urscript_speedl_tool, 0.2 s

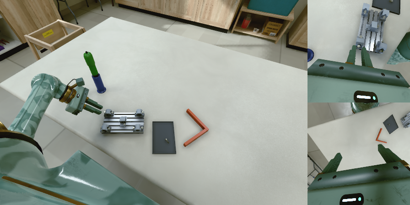R 310 138 95, 0 100 1, -87 0 50, 110. L -242 547 385, 67 75 2, 0 2 -100, 17. Base. Camera 606, 0 79 61, 100 0 0

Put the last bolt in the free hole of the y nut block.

speedl(in_tool([0.000, 0.000, 0.000, 0.00, 0.00, 0.00]), a=5) # right
rq_move(0) # right
speedl(in_tool([0.091, 0.009, -0.035, 0.60, -0.50, 0.27]), a=5) # left
rq_move(223) # left
set_base([0.000, 0.000, 0.00])
